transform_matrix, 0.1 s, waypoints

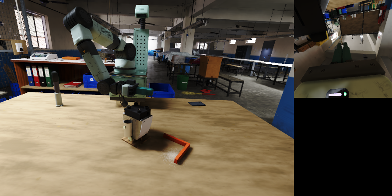R 418 146 219, 26 96 -2, -96 26 -4, 6. Camera 1076 125 413, -95 1 -32, 0 100 4
matrix: 0.028 -0.964 0.263 0.418 -0.033 0.262 0.964 0.146 -0.999 -0.035 -0.025 0.219; gripper: 0.006

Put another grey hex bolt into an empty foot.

matrix: 0.040 -0.945 0.323 0.453 0.123 0.326 0.937 0.063 -0.992 0.003 0.130 0.210; gripper: 0.005
